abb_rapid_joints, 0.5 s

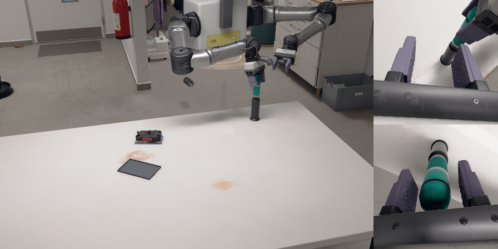R joints 80 30 -82 115 70 -89 -118, 480 -56 195, 25 10 -96, 37 -93 0, 56. L joints 98 51 -115 131 3 -25 -93, 474 79 244, 55 -76 -35, -81 -59 0, 50. Torso joints 282. Base. Camera 1982 -1191 948, -79 40 -46, 46 89 -2
T_ROB_R: MoveAbsJ [80.3,29.8,-81.7,115.4,70.0,-89.4,-117.9], vmax, fine, tool0;
T_ROB_R: g_MoveTo 55.8;
T_ROB_L: MoveAbsJ [98.4,51.4,-114.9,131.4,3.3,-24.8,-93.1], vmax, fine, tool0;
T_ROB_L: g_MoveTo 50.3;
Set_torso [281.6];
Set_base [0.0,0.0,0.0];

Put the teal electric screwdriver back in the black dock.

T_ROB_R: MoveAbsJ [86.8,28.7,-76.7,114.7,78.3,-94.7,-117.9], vmax, fine, tool0;
T_ROB_L: MoveAbsJ [98.5,51.5,-114.9,131.5,3.4,-24.8,-93.1], vmax, fine, tool0;
Set_base [0.2,0.0,0.0];
